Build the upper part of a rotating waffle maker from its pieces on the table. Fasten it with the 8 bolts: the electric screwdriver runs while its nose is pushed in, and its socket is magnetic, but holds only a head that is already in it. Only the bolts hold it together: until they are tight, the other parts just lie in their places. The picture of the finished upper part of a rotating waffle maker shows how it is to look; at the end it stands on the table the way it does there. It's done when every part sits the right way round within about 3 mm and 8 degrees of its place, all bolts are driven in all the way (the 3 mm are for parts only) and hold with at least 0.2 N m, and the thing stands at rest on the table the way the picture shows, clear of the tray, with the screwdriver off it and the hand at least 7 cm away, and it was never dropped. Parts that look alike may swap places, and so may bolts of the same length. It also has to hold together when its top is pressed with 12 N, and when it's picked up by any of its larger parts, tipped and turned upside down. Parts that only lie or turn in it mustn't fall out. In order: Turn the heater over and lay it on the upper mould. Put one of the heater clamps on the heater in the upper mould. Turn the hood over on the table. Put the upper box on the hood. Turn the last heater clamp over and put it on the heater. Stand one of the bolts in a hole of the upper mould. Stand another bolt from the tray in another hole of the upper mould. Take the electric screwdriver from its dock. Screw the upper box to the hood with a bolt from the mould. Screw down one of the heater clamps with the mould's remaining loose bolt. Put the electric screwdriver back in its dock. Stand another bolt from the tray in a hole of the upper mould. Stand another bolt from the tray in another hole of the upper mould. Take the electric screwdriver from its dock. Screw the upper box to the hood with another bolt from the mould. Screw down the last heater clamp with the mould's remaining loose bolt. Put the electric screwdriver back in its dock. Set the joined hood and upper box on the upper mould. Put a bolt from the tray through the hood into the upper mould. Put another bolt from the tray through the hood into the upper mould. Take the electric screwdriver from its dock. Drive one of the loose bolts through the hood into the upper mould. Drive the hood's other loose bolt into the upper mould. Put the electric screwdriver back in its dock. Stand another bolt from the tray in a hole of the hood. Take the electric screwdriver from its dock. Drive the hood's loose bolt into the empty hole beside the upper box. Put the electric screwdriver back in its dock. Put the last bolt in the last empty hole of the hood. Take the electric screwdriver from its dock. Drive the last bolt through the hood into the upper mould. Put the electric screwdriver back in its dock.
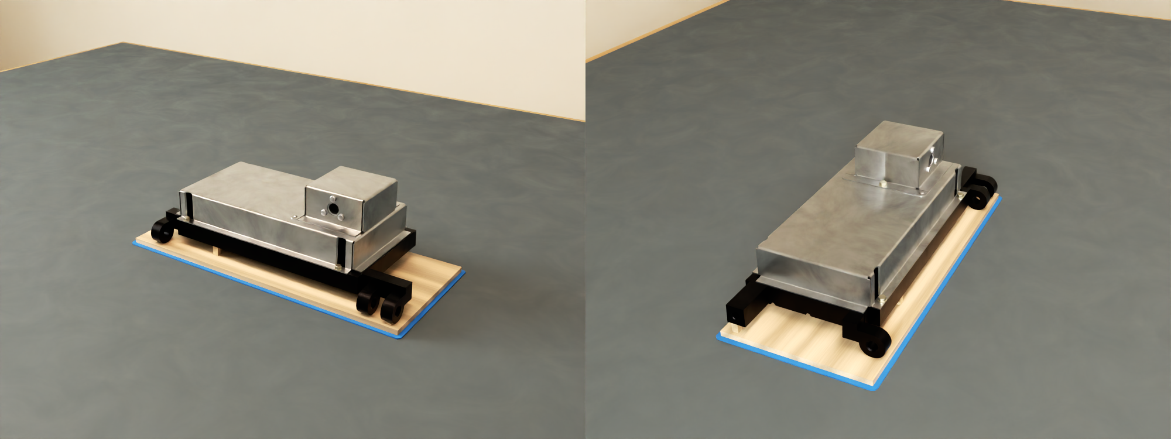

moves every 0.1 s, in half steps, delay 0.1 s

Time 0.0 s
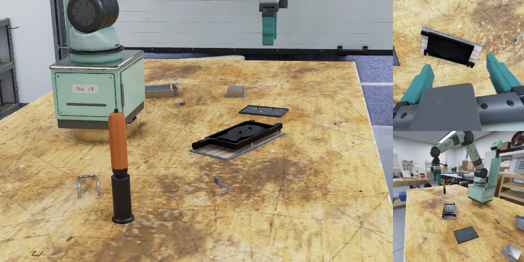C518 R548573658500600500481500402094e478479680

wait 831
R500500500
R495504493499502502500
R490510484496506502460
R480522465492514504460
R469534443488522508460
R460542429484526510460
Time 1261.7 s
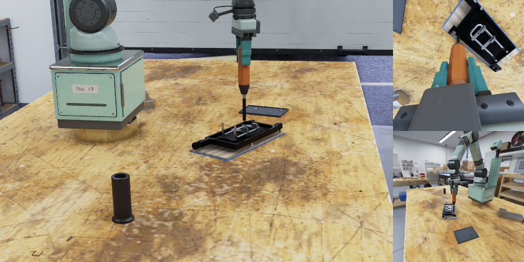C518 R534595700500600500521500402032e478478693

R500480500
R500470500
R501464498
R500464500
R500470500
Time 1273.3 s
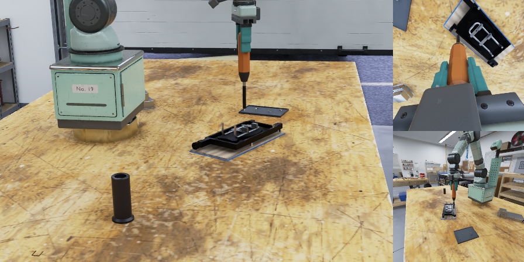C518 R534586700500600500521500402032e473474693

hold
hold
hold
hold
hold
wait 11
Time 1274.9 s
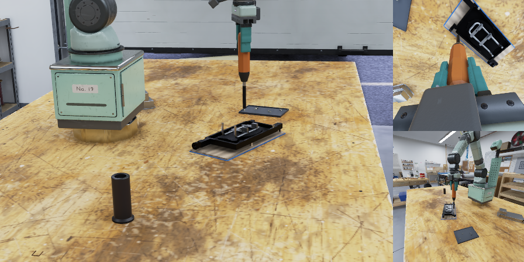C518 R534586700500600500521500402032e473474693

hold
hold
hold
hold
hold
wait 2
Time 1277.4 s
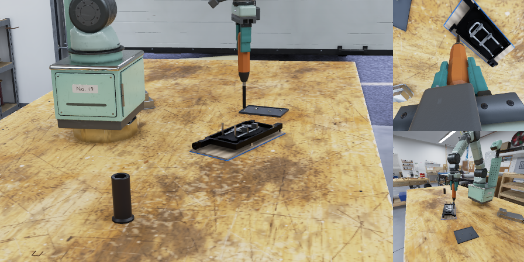C518 R532584702500600500521500402032e471473694

R441478553
R431480565500498500500
R425484573502496501500
R422486576
R422486576500496500500
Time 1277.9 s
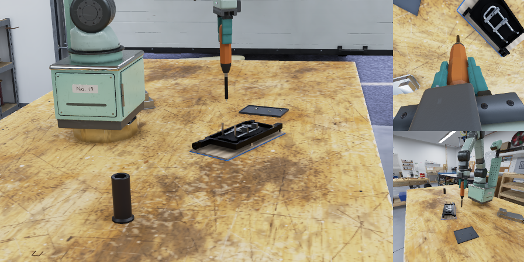C518 R517581717500600500523500403032e458467700

R422490576
R423496574
R422498576502498501500
R422496576502496501500
R422496576500496500500
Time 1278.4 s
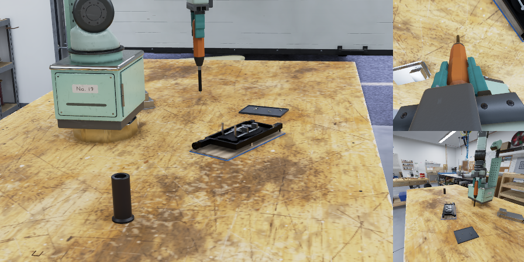C518 R495579739500600500526500403032e447464705

R422496573500496500500
R422498573
R421500575500496500500
R422502576
R420502579502496501500
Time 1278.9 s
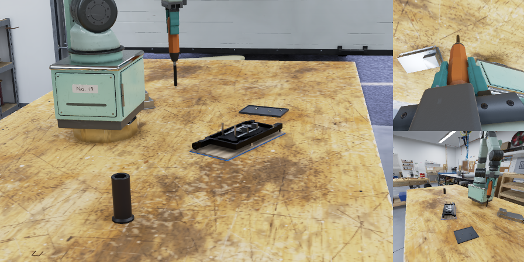C518 R476579756500600500529500404032e443464710

R420504579
R422508576500498500500
R425510573500496500500
R424512570
R427518567
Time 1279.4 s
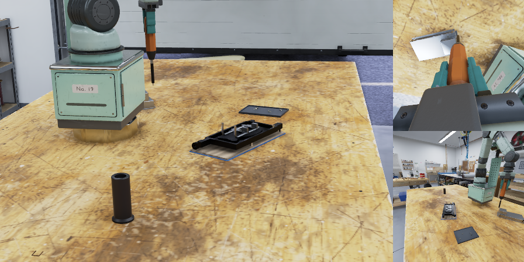C518 R456582776500600500531500405032e445467721

R436522559500498500500
R454522543
R475514524502498501500
R488506511
R496500505
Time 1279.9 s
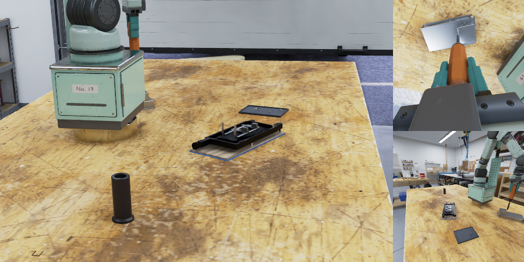C518 R443587788500600500533500405032e446470731

hold
hold
hold
hold
hold
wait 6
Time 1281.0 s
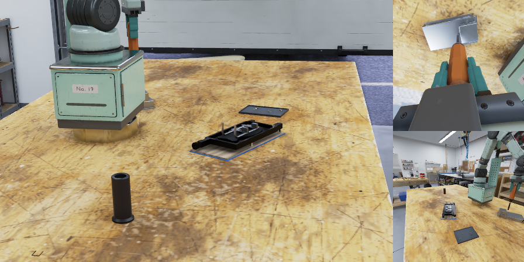C518 R443587788500600500533501405032e446470731

hold
hold
hold
hold
hold
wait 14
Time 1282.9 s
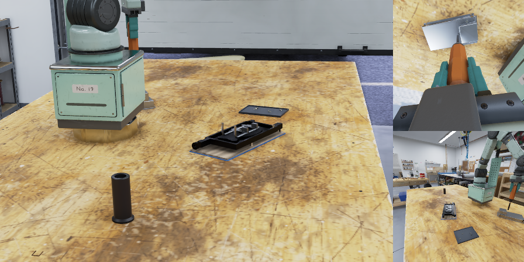C518 R443587788500600500533501405032e446470731

hold
hold
hold
hold
hold
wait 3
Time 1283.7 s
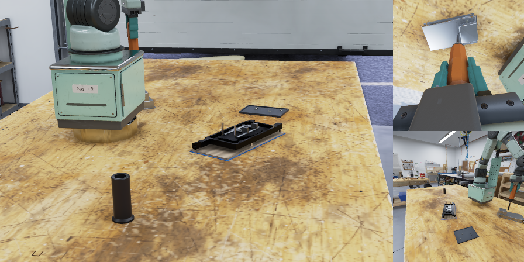C518 R443587788500600500533501405032e446470731

hold
hold
hold
hold
hold
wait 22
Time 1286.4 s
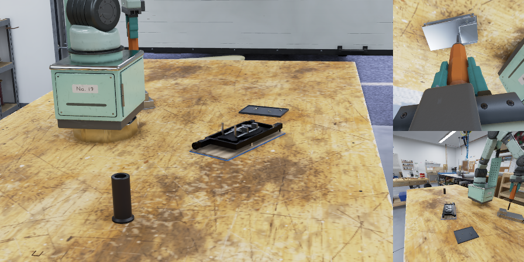C518 R443587788500600500533501405032e446470731

hold
hold
hold
hold
hold
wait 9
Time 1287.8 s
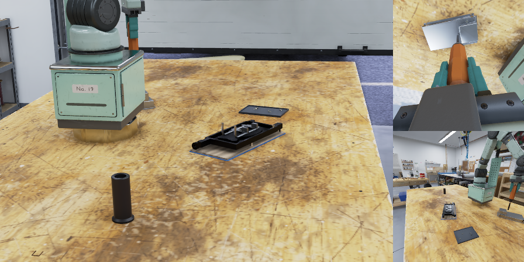C518 R443587788500600500533501405032e446470731

hold
hold
hold
hold
hold
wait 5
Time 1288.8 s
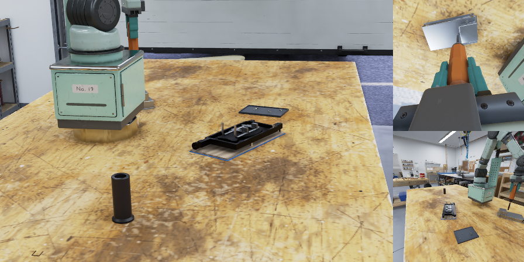C518 R443587788500600500533501405032e446470731

hold
hold
hold
hold
hold
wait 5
